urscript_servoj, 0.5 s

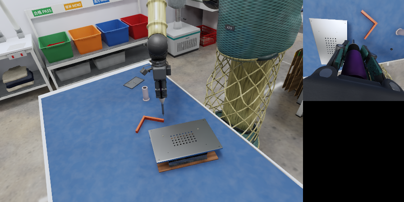R joints 128 1 32 96 -37 -44 -91, 743 46 292, -1 0 -100, -63 -77 1, 34. Torso joints 766. Base. Camera 1195 657 831, -42 -66 -61, -80 59 -9
servoj([2.2340, 0.0097, 0.5549, 1.6672, -0.6471, -0.7693, -1.5960])
rq_move(177)
set_torso([0.766])
set_base([0.000, 0.000, 0.0000])

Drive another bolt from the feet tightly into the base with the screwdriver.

servoj([2.0344, -0.0458, 0.7480, 1.3547, -0.7941, -0.9785, -2.2401])
rq_move(199)
set_base([0.000, 0.000, -0.0003])
